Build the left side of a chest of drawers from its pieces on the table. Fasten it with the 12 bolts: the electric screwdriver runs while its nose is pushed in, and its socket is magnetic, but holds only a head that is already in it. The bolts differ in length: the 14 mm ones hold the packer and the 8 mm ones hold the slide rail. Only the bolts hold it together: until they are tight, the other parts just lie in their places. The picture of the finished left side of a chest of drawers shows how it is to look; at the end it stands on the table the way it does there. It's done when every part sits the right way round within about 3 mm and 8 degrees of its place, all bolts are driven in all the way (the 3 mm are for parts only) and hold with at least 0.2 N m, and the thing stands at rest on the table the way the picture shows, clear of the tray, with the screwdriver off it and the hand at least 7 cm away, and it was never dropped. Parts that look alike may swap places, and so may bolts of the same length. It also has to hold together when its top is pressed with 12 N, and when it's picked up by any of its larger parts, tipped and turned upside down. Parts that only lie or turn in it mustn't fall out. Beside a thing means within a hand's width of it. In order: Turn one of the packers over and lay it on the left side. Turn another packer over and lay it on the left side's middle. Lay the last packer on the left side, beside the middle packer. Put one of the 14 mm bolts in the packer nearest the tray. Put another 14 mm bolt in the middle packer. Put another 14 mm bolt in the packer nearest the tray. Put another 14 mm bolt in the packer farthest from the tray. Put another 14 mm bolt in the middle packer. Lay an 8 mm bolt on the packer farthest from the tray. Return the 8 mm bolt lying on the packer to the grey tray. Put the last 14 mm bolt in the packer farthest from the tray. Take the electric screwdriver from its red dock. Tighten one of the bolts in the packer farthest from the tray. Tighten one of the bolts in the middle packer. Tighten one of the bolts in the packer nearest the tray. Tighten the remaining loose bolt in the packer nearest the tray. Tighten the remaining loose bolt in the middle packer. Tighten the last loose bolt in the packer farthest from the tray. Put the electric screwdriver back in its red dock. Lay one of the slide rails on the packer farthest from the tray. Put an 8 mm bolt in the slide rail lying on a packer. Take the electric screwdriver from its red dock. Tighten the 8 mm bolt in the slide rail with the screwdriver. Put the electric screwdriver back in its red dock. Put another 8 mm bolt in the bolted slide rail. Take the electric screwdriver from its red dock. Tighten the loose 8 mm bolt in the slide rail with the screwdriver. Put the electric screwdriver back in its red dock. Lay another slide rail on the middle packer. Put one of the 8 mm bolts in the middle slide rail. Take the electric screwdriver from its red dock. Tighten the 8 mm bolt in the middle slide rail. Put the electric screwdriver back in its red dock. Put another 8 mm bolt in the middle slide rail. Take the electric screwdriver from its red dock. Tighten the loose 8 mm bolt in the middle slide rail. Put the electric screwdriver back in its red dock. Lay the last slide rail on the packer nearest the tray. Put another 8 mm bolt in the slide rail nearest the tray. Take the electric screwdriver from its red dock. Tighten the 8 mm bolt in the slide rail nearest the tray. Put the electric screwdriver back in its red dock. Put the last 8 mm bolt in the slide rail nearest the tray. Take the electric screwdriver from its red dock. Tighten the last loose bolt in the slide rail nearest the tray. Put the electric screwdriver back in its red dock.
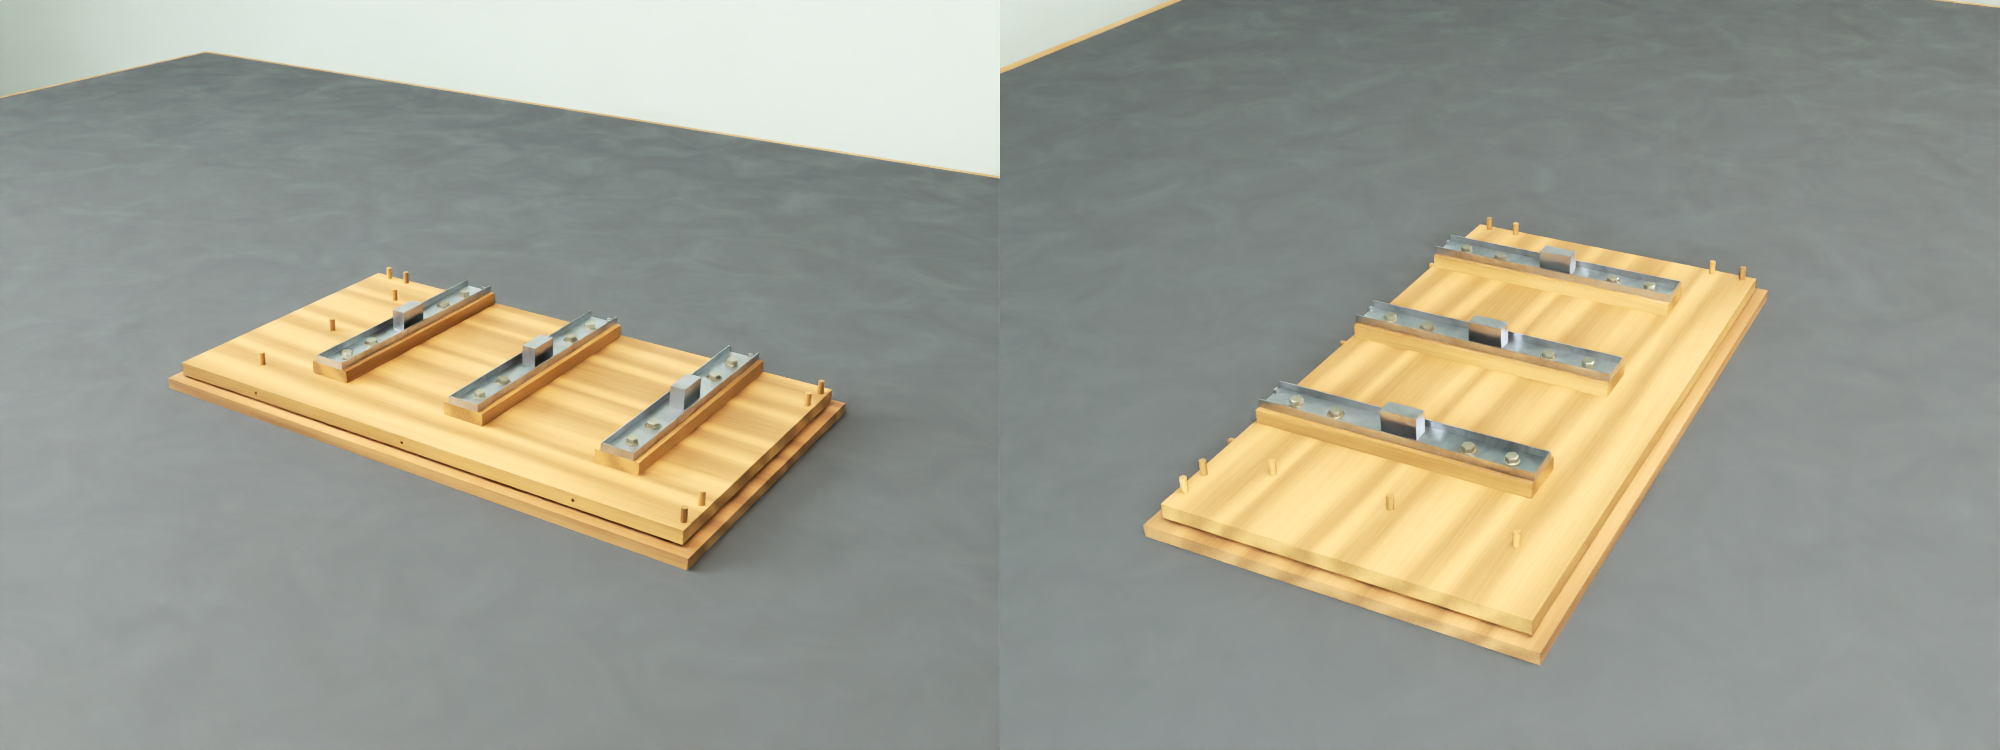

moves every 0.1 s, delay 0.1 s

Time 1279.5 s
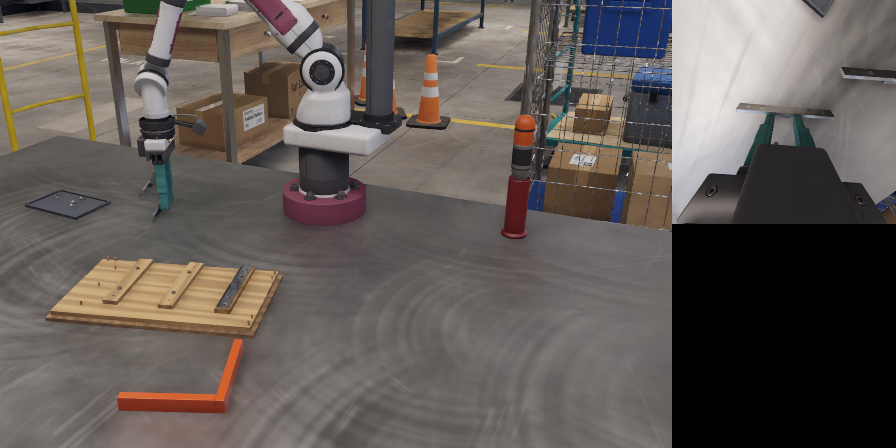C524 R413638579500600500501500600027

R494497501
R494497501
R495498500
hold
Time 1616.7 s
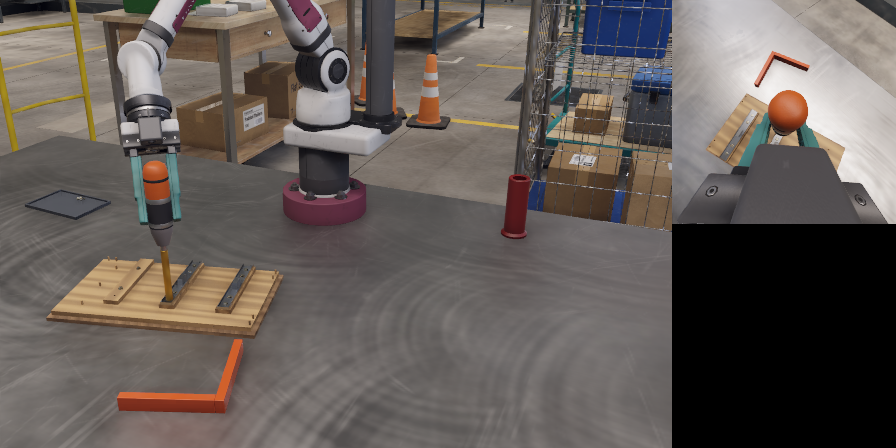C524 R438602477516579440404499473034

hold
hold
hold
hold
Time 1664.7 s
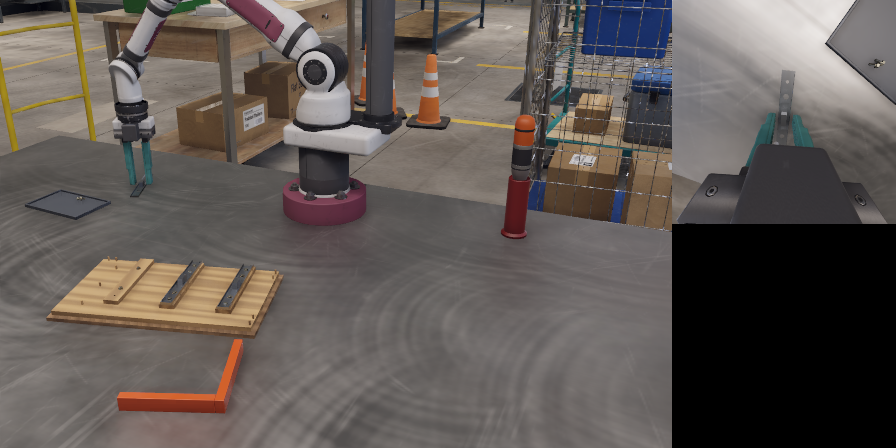C524 R392639613501600500400501498024

hold
hold
hold
hold
hold
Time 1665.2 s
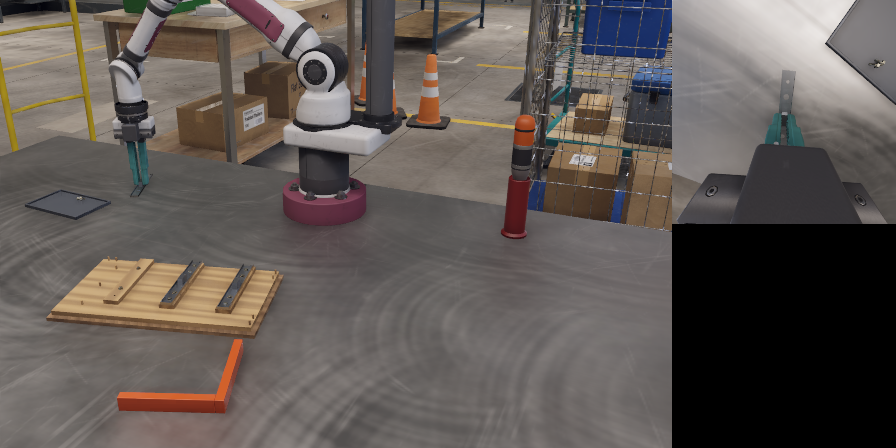C524 R392639613501600500400501498007

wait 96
R500497500
R500488500
R501479498
R503473489
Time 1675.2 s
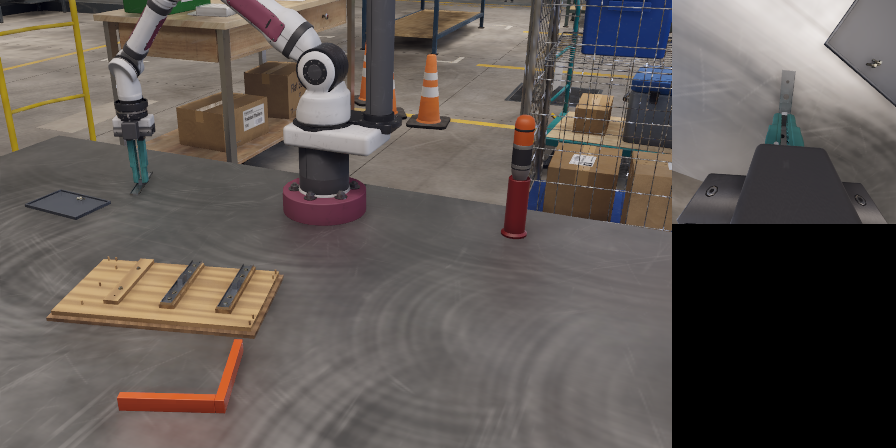C524 R392636613500600500400500498007

R506471476500501500500
R508474462
R509479453499502499500
R511486450
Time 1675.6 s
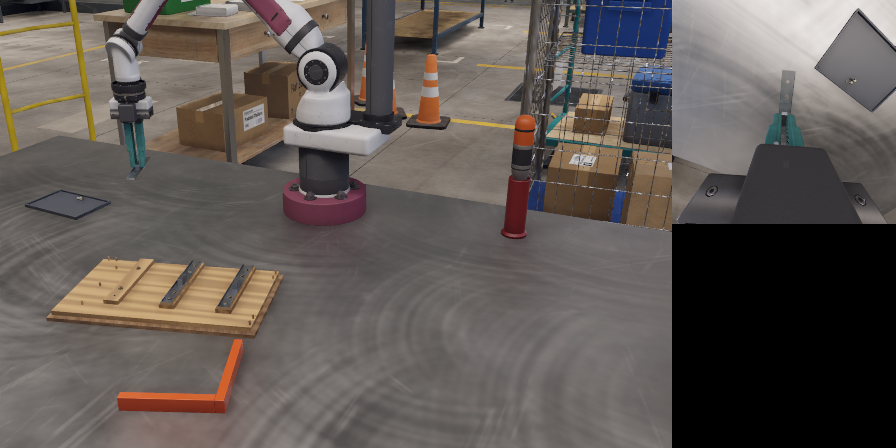C524 R395623598500600501400500500007

R513491449499502499500
R513494448499502499500
R513495448499502499500
R512495449498502500500
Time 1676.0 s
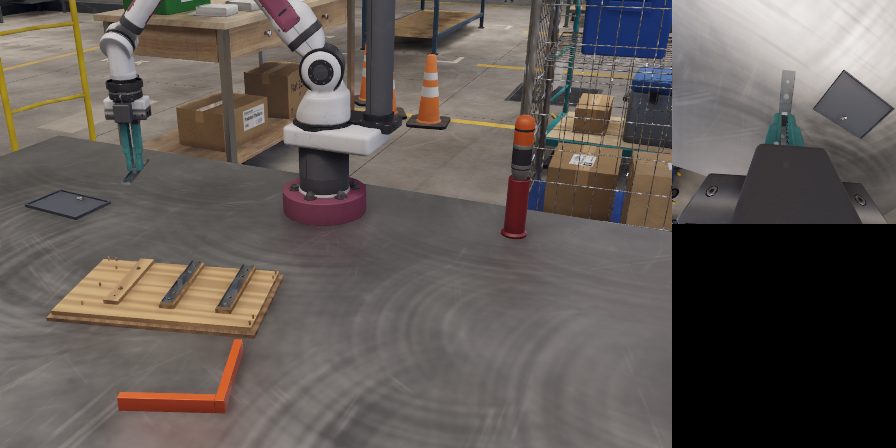C524 R401620577500600501400500503007

R511495449498503500500
R511496448499503499500
R511497448499502499500
R511498450498502500500
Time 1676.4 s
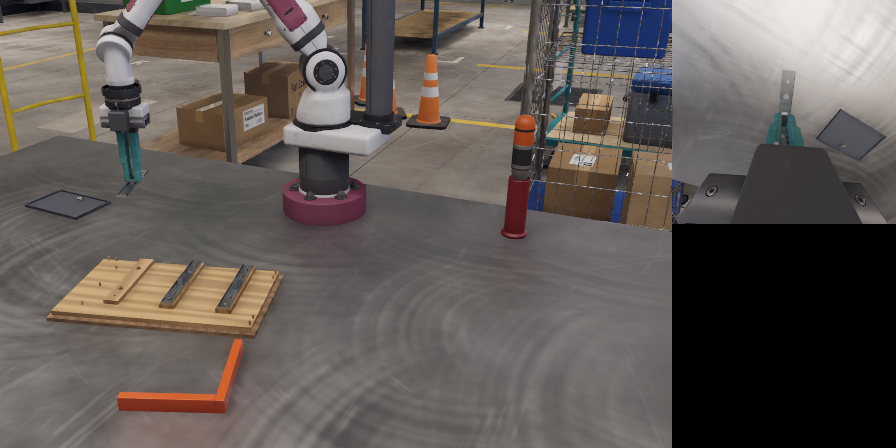C524 R405618555500600501400500507007

R511499451498503500500
R511499450
R510499448499502499500
R510499447499502499500
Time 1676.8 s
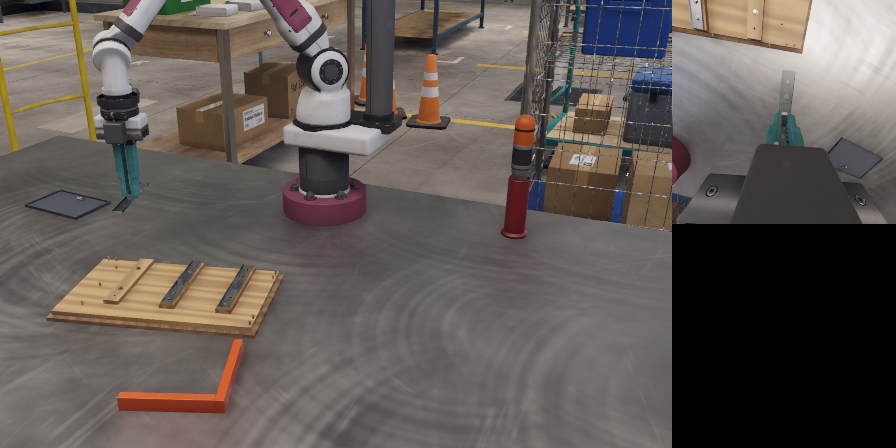C524 R410617533500600501401500510007

R511499447499502500500
R511500448498502500500
R510504449498502500500
R509510449498502500500
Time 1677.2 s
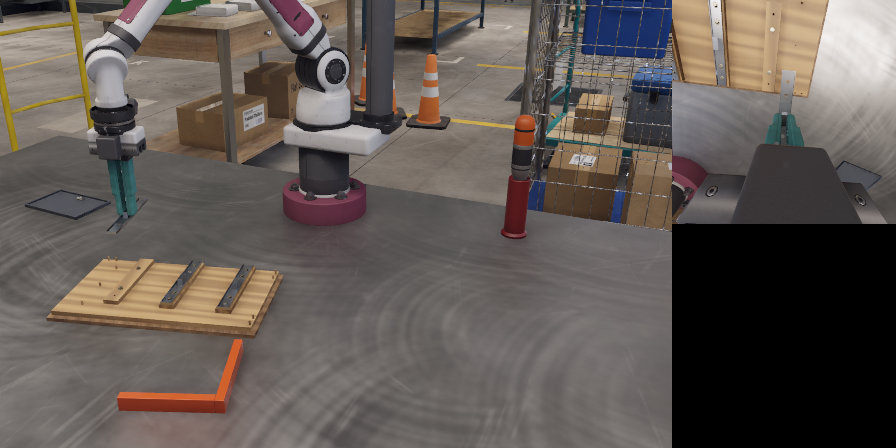C524 R414618511500600501401500513007

R508516453499502500500
R506524466
R503528479
R501523490
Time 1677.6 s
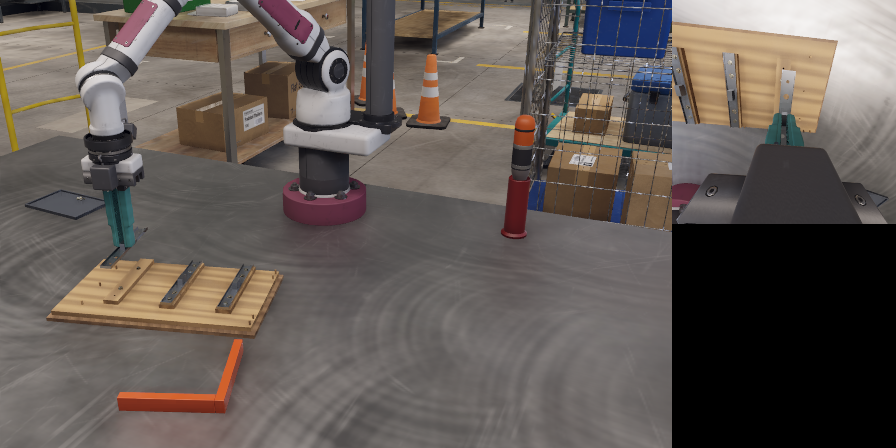C524 R417625497501600501401500515007

R500515496
R500509499
R500505499
hold
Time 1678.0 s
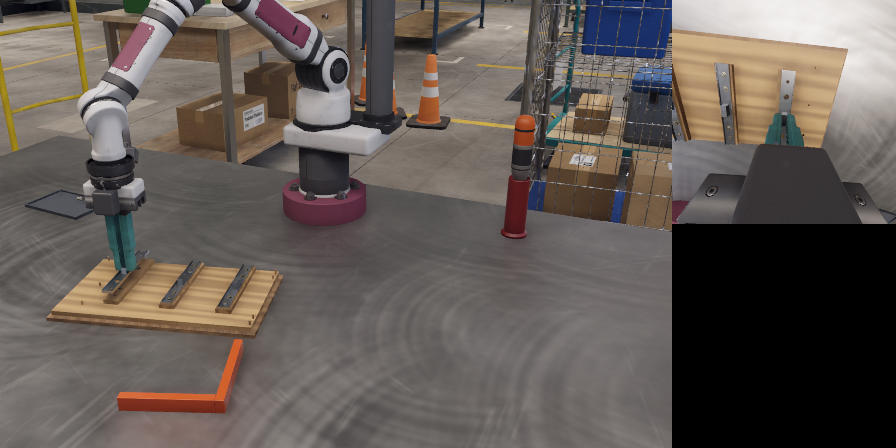C524 R417631496500600500401500515007

R500501500
hold
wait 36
R500500500500500500508
R500501500
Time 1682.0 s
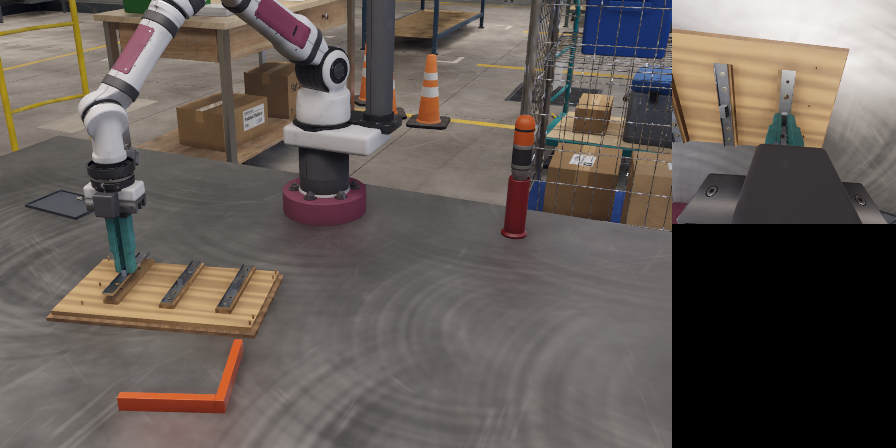C524 R417632496500600500401500515007

R500502500
R501502500
R501502500
hold
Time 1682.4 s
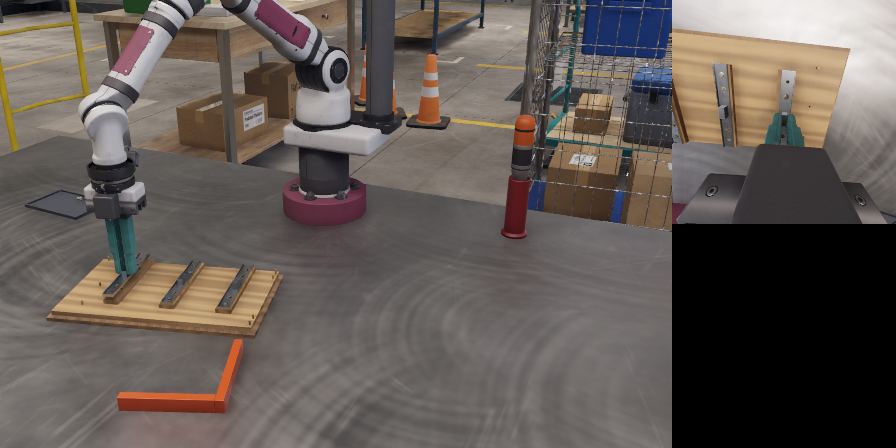C524 R417632496500600500401500515007

R501501500
R501501500
R501502500
R501502500
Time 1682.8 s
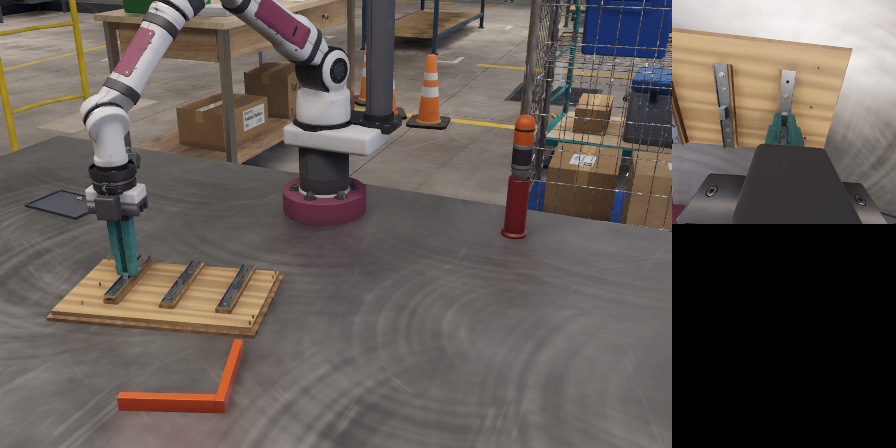C524 R418633495500600500401500515007

hold
R501501501
R501501501
R500501500
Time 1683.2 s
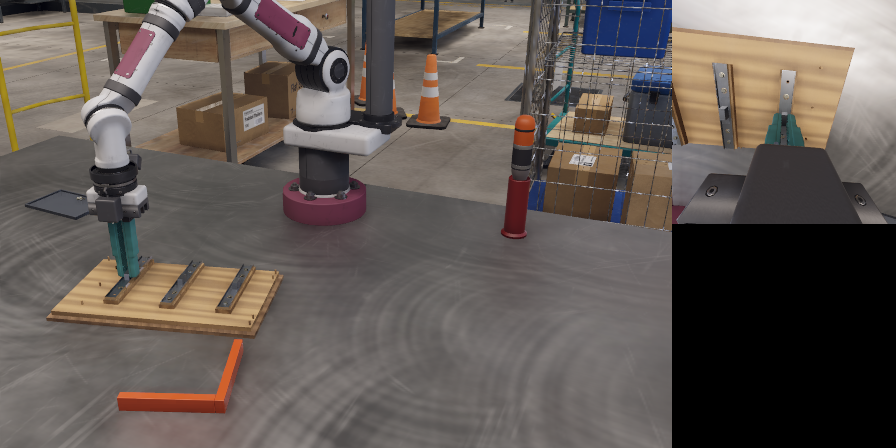C524 R418634496500600500401500515007

hold
hold
hold
hold
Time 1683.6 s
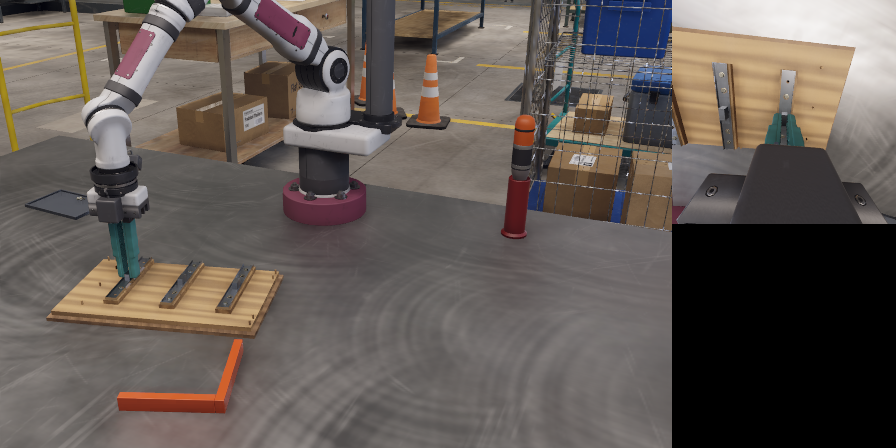C524 R418634496500600500401500515007

hold
hold
hold
hold
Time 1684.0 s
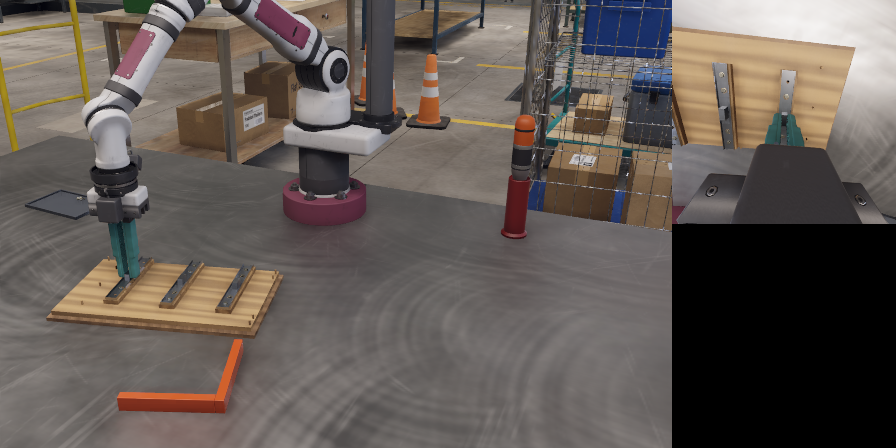C524 R418634496500600500401500515007

hold
hold
hold
hold
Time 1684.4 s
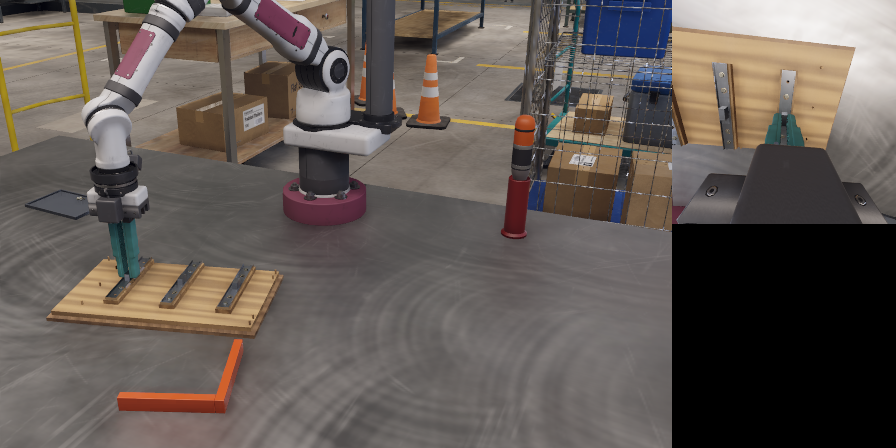C524 R418634496500600500401500515007

hold
hold
hold
hold
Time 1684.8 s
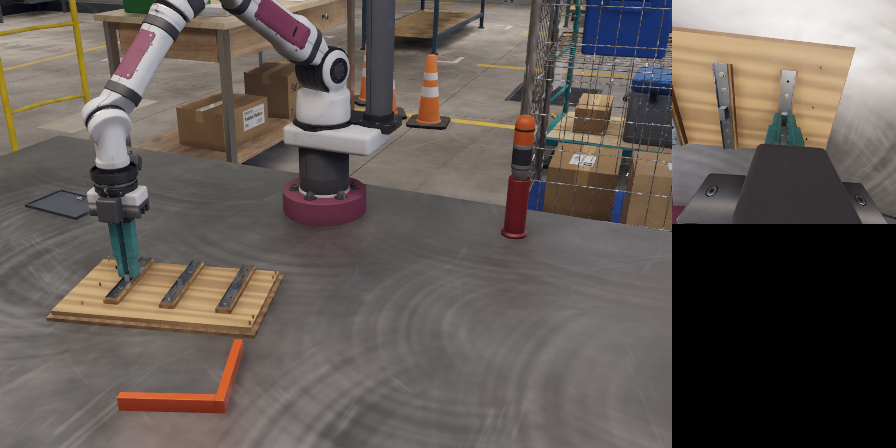C524 R418634496500600500401500515007

hold
hold
hold
hold
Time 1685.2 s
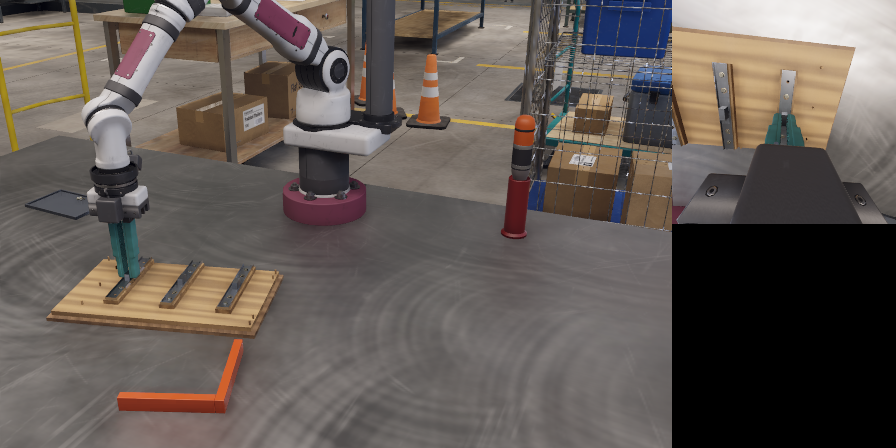C524 R418634496500600500401500515007

hold
hold
hold
hold
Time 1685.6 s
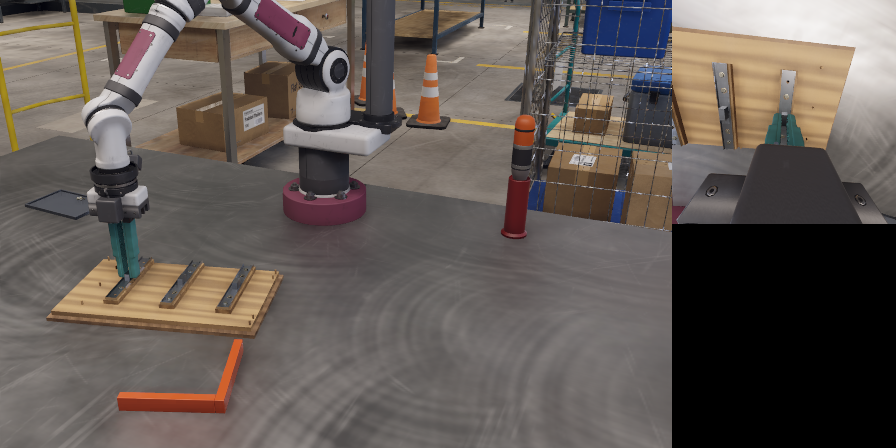C524 R418634496500600500401500515007

hold
hold
hold
hold
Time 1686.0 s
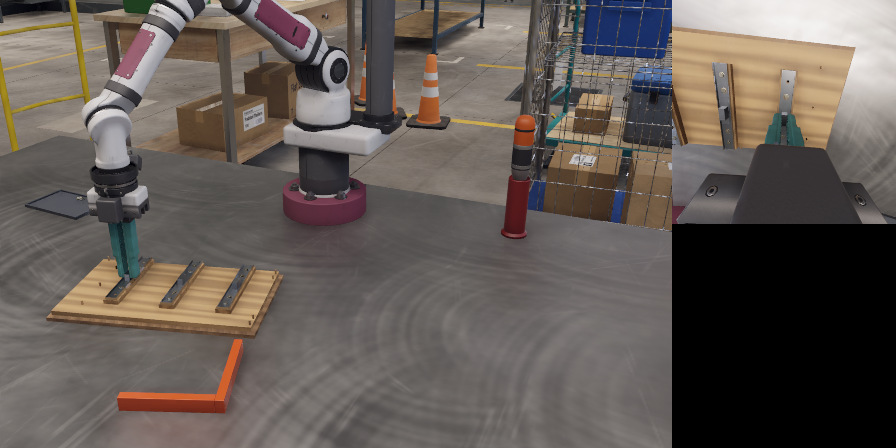C524 R418634496500600500401500515007

hold
hold
hold
hold
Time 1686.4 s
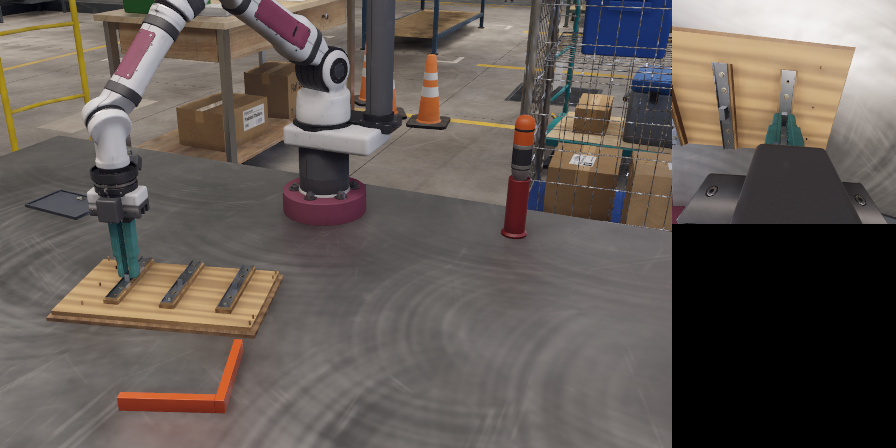C524 R418634496500600500401500515007

hold
hold
hold
hold
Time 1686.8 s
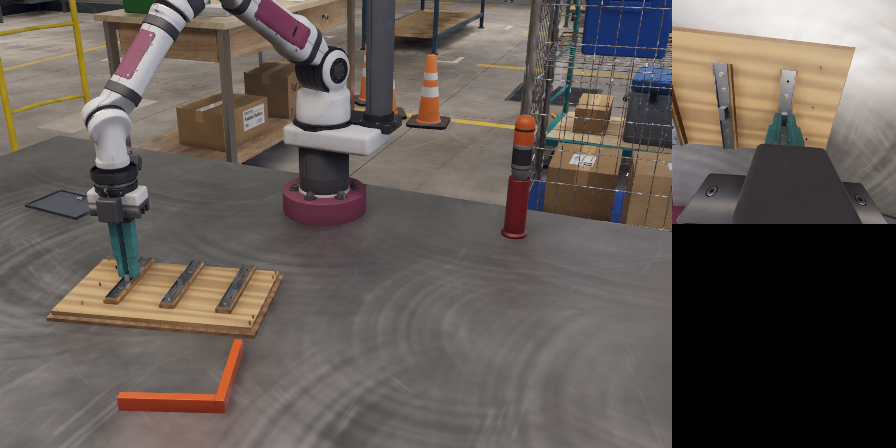C524 R418634496500600500401500515007

hold
hold
hold
hold
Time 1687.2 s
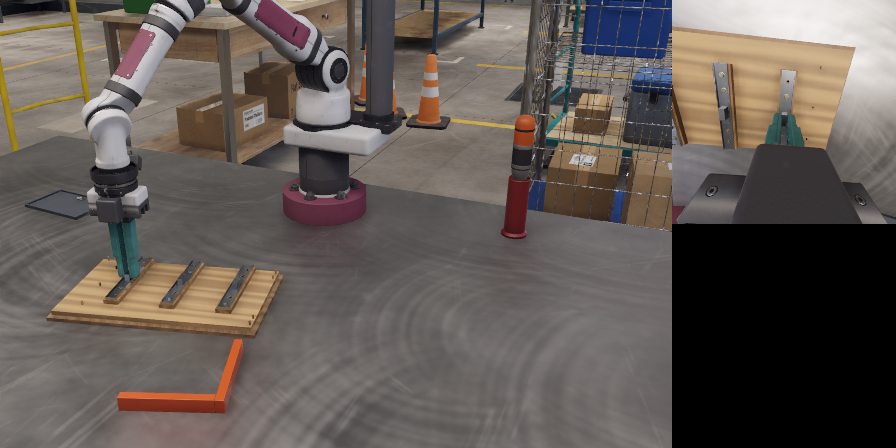C524 R418634496500600500401500515007

hold
hold
hold
hold
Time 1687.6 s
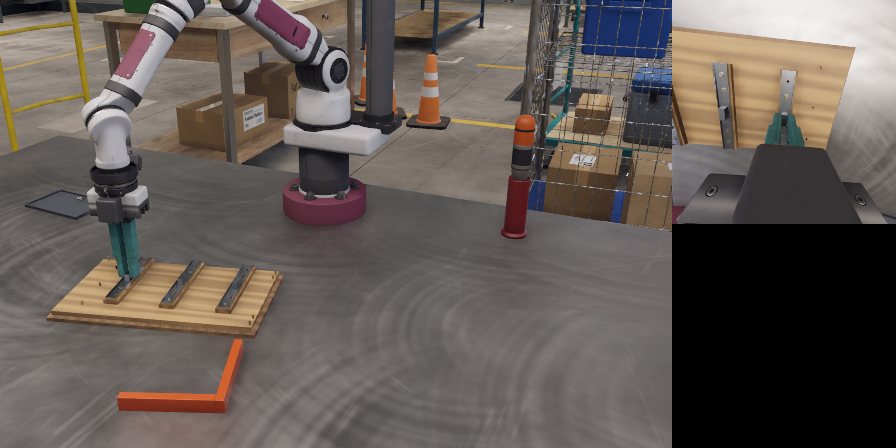C524 R418634496500600500401500515007

hold
hold
hold
hold
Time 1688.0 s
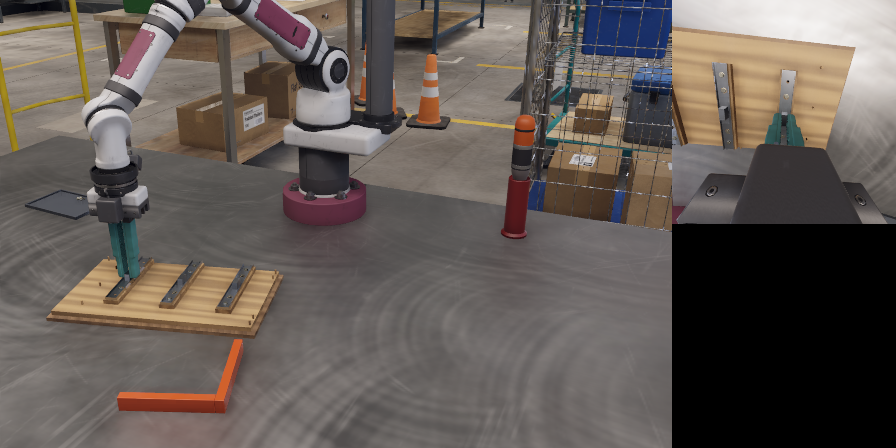C524 R418634496500600500401500515007

hold
hold
hold
hold
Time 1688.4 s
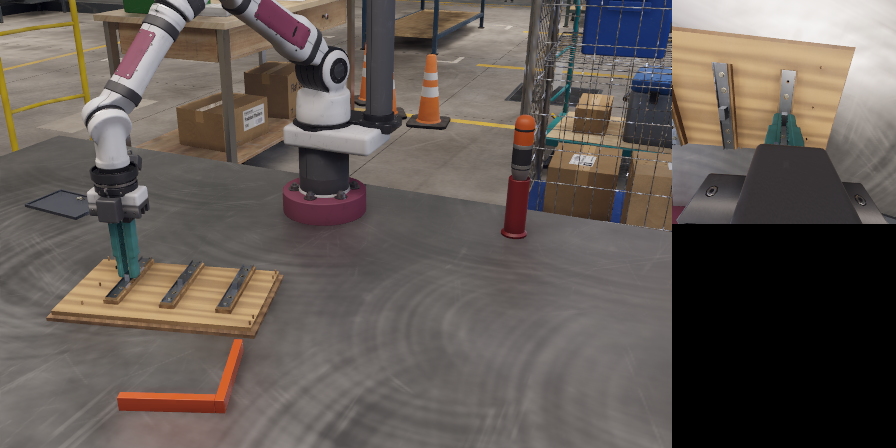C524 R418634496500600500401500515007

hold
hold
hold
hold
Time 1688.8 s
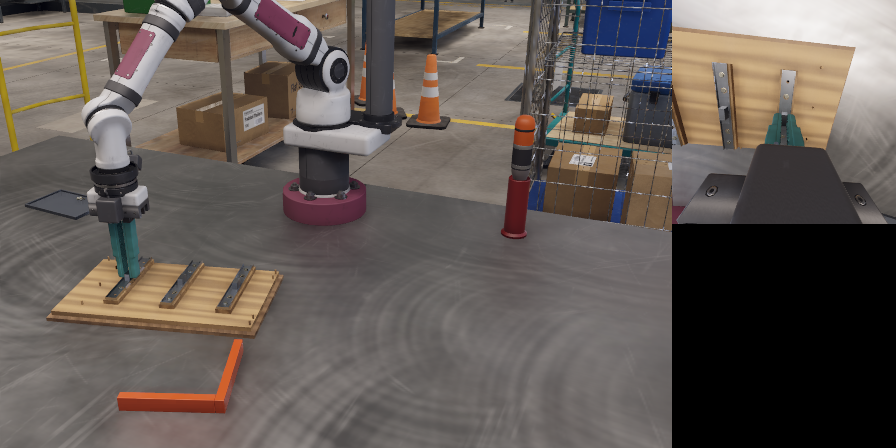C524 R418634496500600500401500515007

hold
hold
hold
hold
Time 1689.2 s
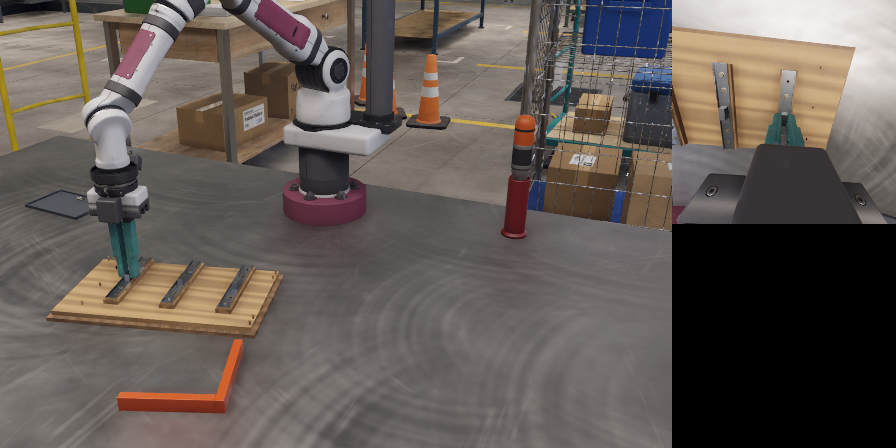C524 R418634496500600500401500515007

hold
hold
hold
hold
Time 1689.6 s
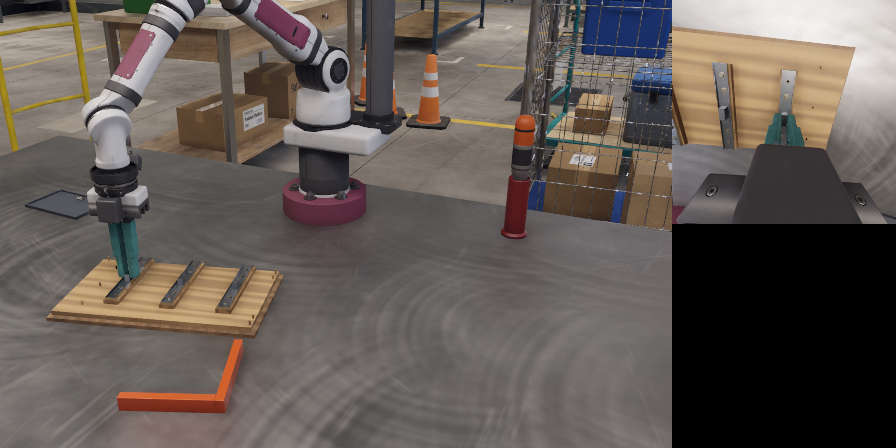C524 R418634496500600500401500515007

hold
hold
hold
hold
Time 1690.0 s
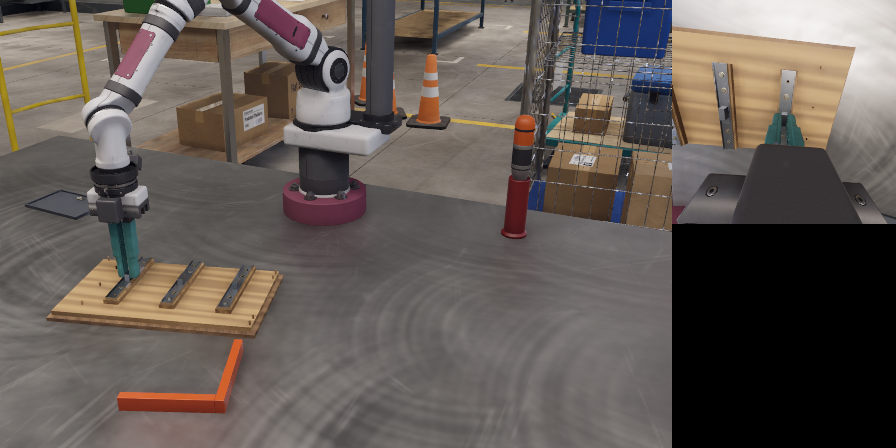C524 R418634496500600500401500515007

hold
hold
hold
hold
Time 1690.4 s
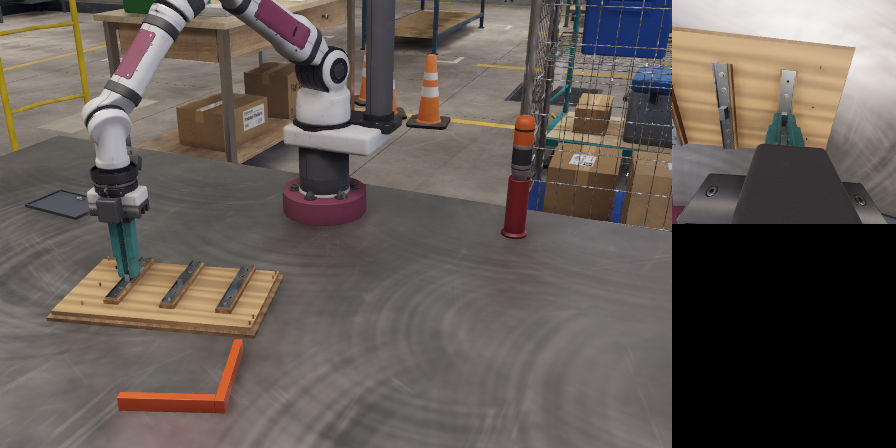C524 R418634496500600500401500515007

hold
hold
hold
R499501499
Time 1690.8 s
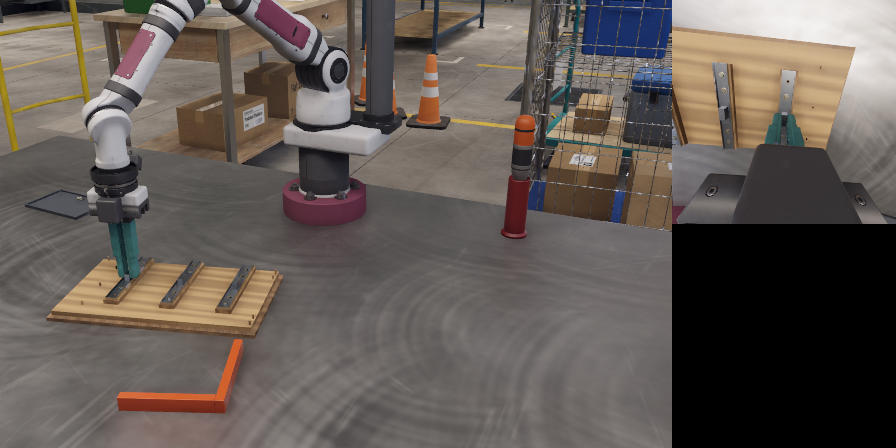C524 R418634496500600500401500515007

hold
R500501499
hold
hold
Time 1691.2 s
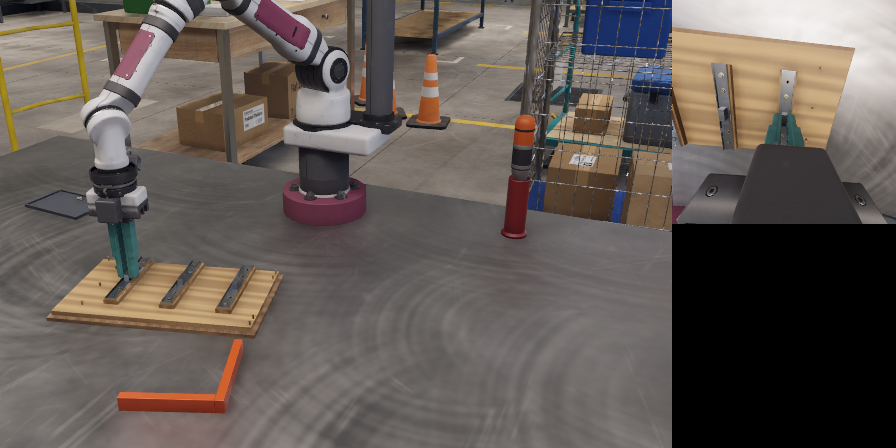C524 R418634495500600500401500515007

hold
hold
hold
hold
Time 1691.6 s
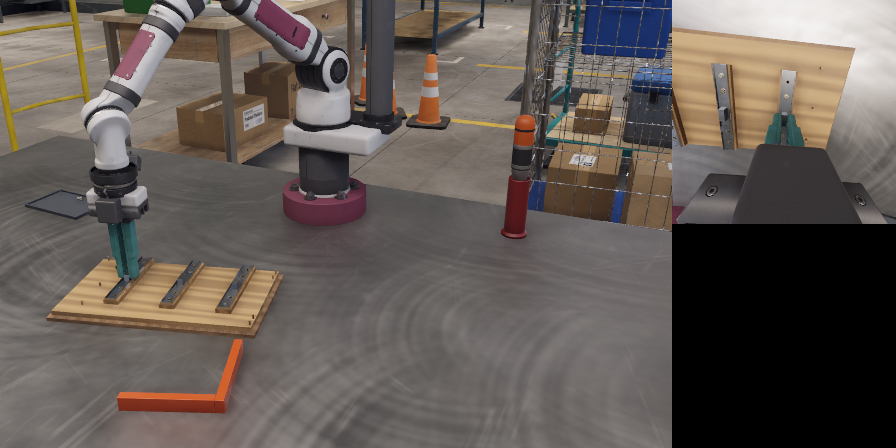C524 R418634495500600500401500515007

hold
hold
hold
hold
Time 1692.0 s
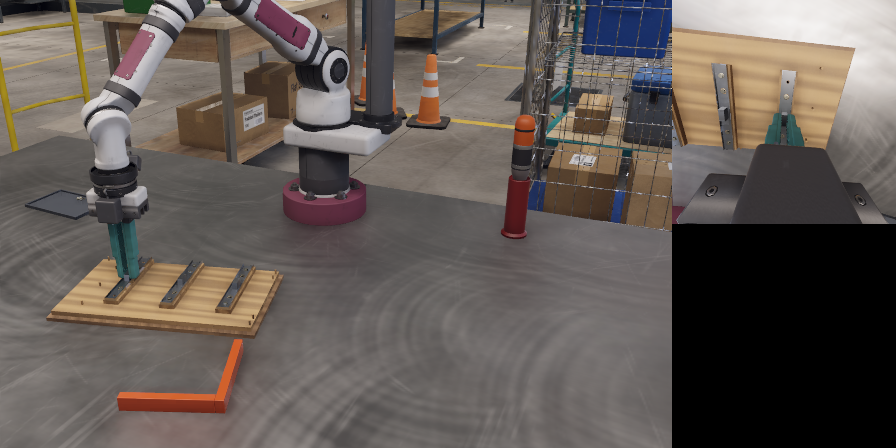C524 R418634495500600500401500515007

hold
hold
hold
hold
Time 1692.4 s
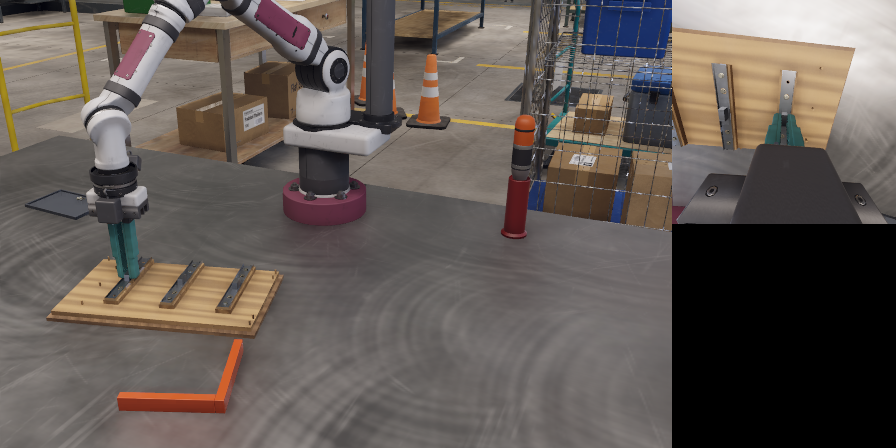C524 R418634495500600500401500515007

hold
hold
hold
hold
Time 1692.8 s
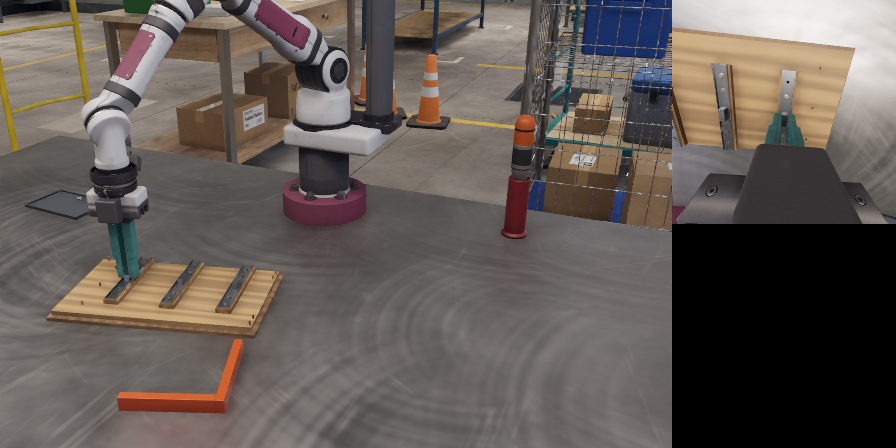C524 R418634495500600500401500515007

hold
hold
hold
hold
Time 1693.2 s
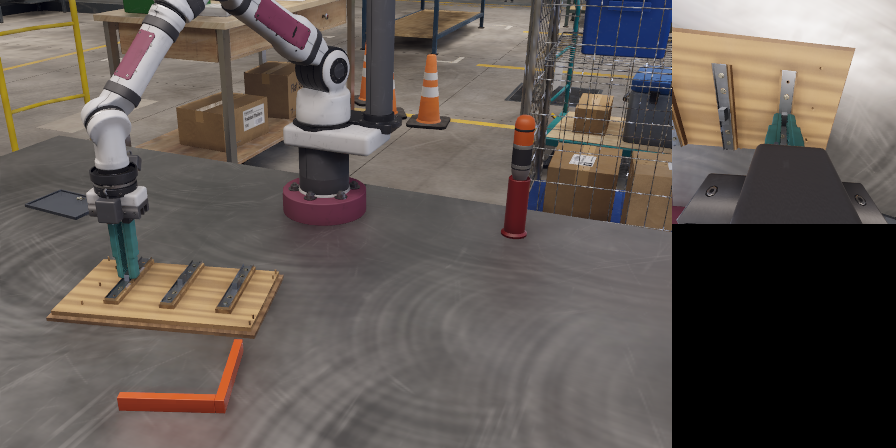C524 R418634495500600500401500515007

hold
hold
hold
hold
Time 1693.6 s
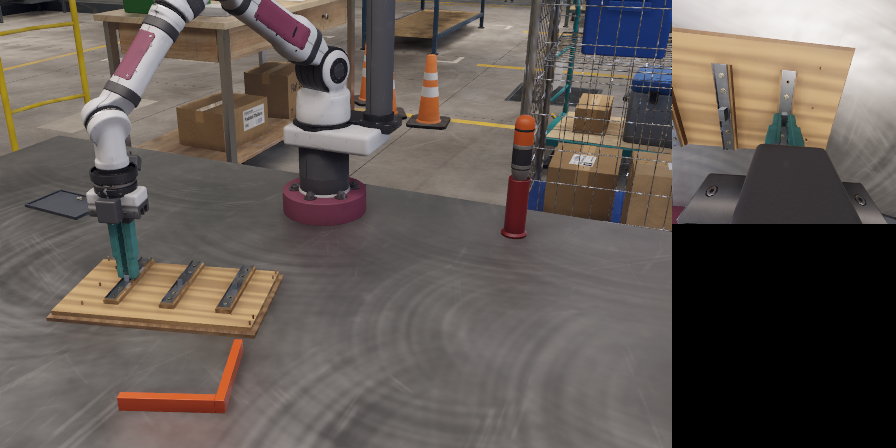C524 R418634495500600500401500515007

hold
hold
hold
hold
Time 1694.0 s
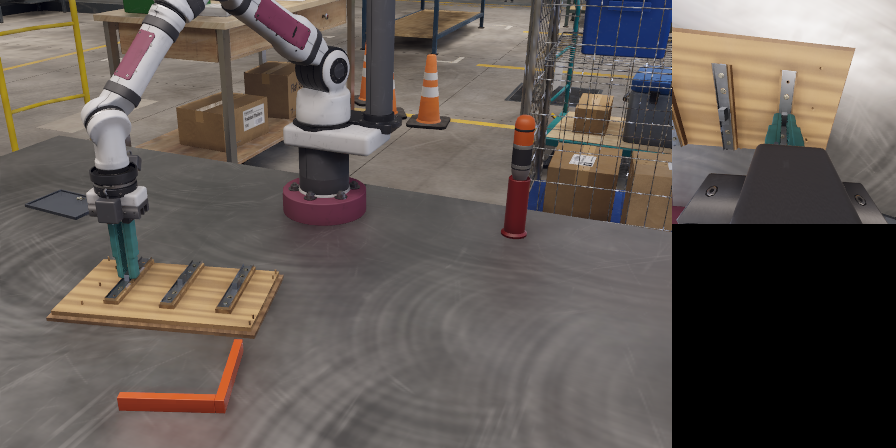C524 R418634495500600500401500515007

hold
hold
hold
hold
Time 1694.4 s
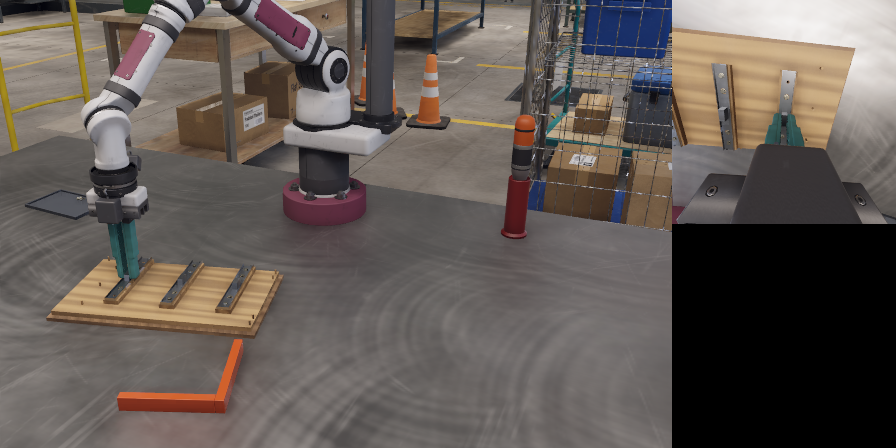C524 R418634495500600500401500515007

hold
hold
hold
hold
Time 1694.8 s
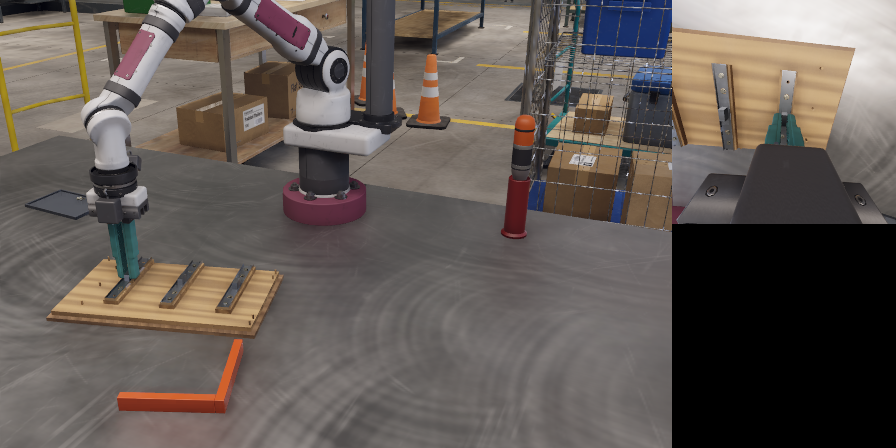C524 R418634495500600500401500515007

hold
hold
hold
hold
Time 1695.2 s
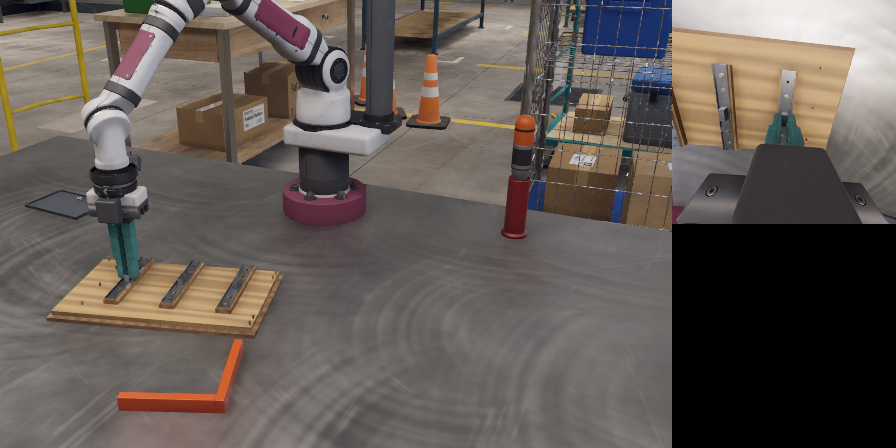C524 R418634495500600500401500515007

hold
hold
hold
hold
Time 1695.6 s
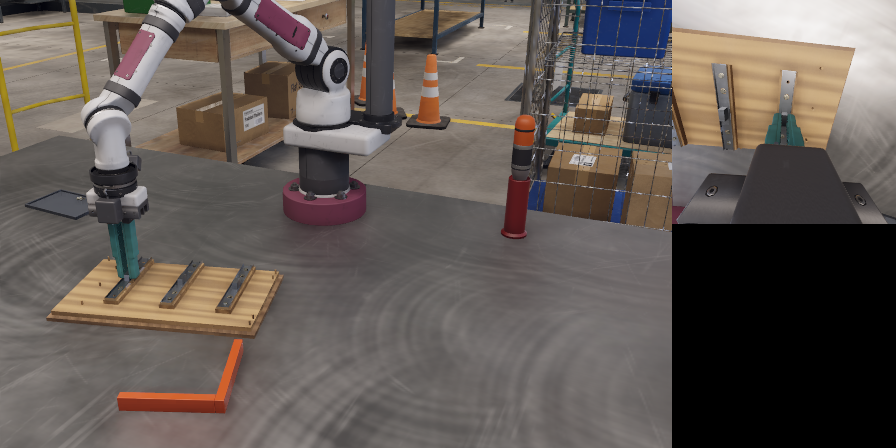C524 R418634495500600500401500515007

hold
hold
hold
hold
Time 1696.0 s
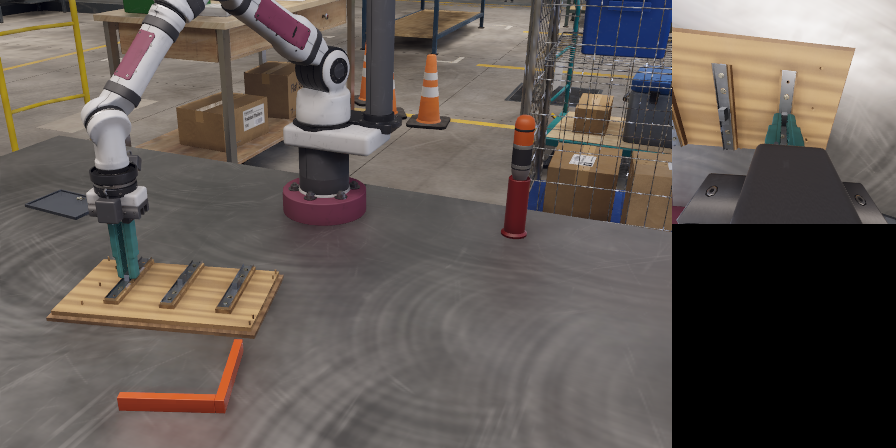C524 R418634495500600500401500515007

hold
hold
hold
hold
